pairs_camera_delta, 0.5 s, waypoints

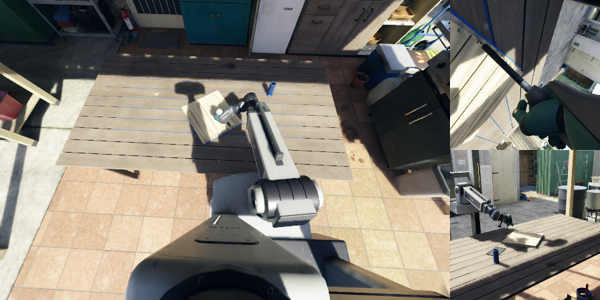R -63 -208 876, -82 -33 46, -35 94 6, 0, tips 35 65 101, 18 32 74, 5 29 74, -8 26 68, -19 28 68. Base. Camera 884, 0 -36 -93

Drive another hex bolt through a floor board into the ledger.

position x=-1 y=-1 z=+4 rotation rx=-1.0 ry=+0.9 rz=+0.5 thumb thumb_x=-1 thumb_y=+2 thumb_z=+0 index index_x=+1 index_y=+0 index_z=+0 middle middle_x=+0 middle_y=+0 middle_z=+0 ring ring_x=+0 ring_y=+1 ring_z=-12 little little_x=+1 little_y=+1 little_z=-19 | base forward=+0 left=+0 turn_left=+0.0
